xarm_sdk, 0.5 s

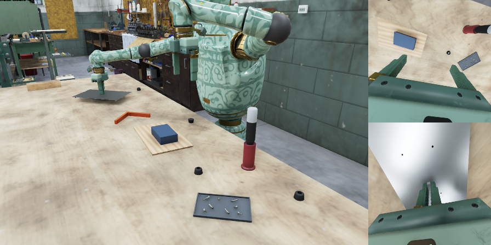R 571 -548 807, 0 1 -100, -72 -69 0, 7. L 464 325 1058, -1 0 -100, 0 100 0, 110. Base. Camera 907 1136 1251, -44 -82 -37, -88 48 -2
right.set_servo_cartesian([571.1, -548.3, 806.8, -179.9, 0.5, -46.4])
right.set_gripper_position(57)
left.set_servo_cartesian([463.8, 324.7, 1058.5, 179.8, -0.3, -179.8])
left.set_gripper_position(850)
base.move(0.0, 0.0, 0.0)

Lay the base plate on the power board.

right.set_servo_cartesian([569.6, -545.8, 811.4, -179.9, 0.1, -46.4])
right.set_gripper_position(3)
left.set_servo_cartesian([461.4, 328.2, 1058.5, 180.0, -0.1, -179.8])
base.move(-40.4, 82.3, -0.1)
